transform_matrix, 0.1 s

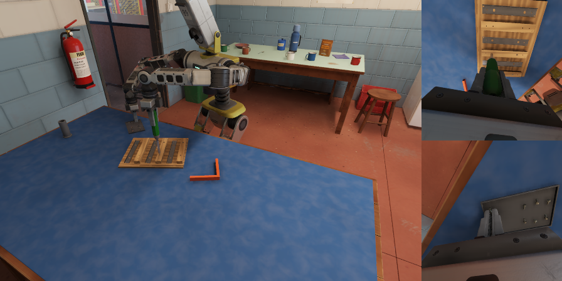R 376 -327 17, 0 1 -100, 35 94 1, 4. L 492 102 216, 0 0 -100, -83 -56 0, 28. Base. Camera 977 959 734, -59 -60 -55, -71 70 -1
right matrix: -0.938 0.346 0.001 0.376 0.346 0.938 0.009 -0.327 0.002 0.008 -1.000 0.017; gripper: 0.004
left matrix: 0.559 -0.829 0.002 0.492 -0.829 -0.559 0.004 0.102 -0.002 -0.004 -1.000 0.216; gripper: 0.028
base: 0.000 0.000 0.000

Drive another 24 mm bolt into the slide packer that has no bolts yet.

right matrix: -0.939 0.345 0.000 0.373 0.345 0.939 0.006 -0.326 0.002 0.006 -1.000 0.016; gripper: 0.007
left matrix: 0.559 -0.829 0.005 0.491 -0.829 -0.559 0.006 0.103 -0.002 -0.007 -1.000 0.217; gripper: 0.000
